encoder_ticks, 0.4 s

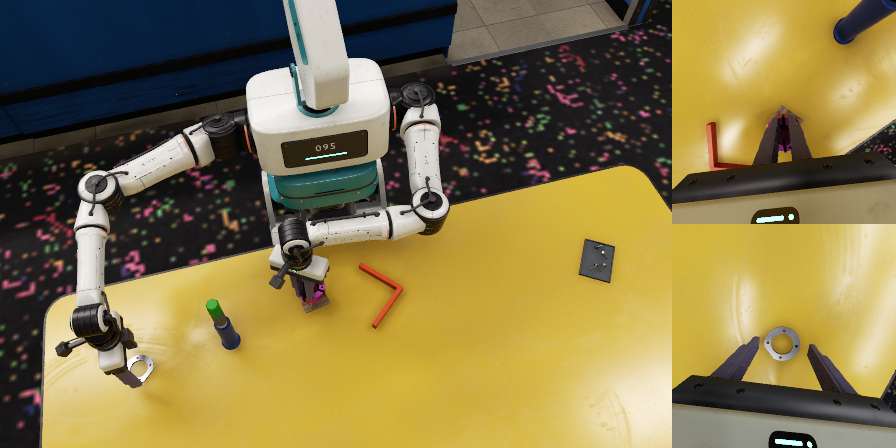R joints 99 68 -107 69 -84 83 -97, 479 -542 35, 0 0 -100, -99 -13 0, 90. L joints 88 -5 -83 83 87 -96 -122, 389 -104 82, 1 0 -100, -50 -87 0, 17. Torso joints 251. Base. Camera 1045 -69 1379, -54 5 -84, 16 99 -5
3171,2827,828,2839,1096,2989,941,90,3049,1992,1099,2998,3035,955,665,17,251,0,0,2048

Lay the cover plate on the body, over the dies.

3171,2827,828,2839,1096,2988,941,90,3051,1992,1101,2997,3037,953,665,19,251,0,0,2048
